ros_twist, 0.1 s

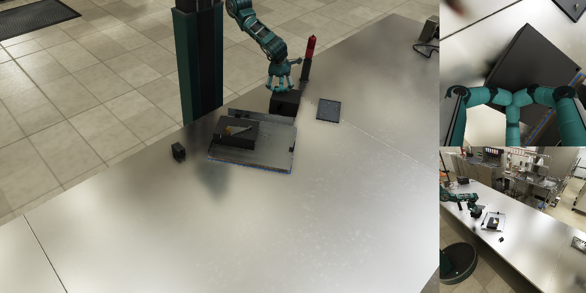R 412 13 73, 16 5 -99, 56 -82 6, 1, tips 0 -10 135, 7 4 134, -8 5 134. Base. Camera 1154 -1002 932, -54 48 -69, 67 74 0

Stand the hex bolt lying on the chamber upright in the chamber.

twist: {linear: {x: 0.011, y: 0.005, z: 0.000}, angular: {x: -0.03, y: -0.09, z: 0.57}}
gripper: {position: 0.000}
thumb: {thumb_x: 0.000, thumb_y: 0.000, thumb_z: 0.000}
index: {index_x: 0.000, index_y: 0.000, index_z: 0.000}
middle: {middle_x: 0.000, middle_y: 0.000, middle_z: 0.000}
cmd_vel: {linear: {x: 0.000, y: 0.000}, angular: {z: 0.00}}
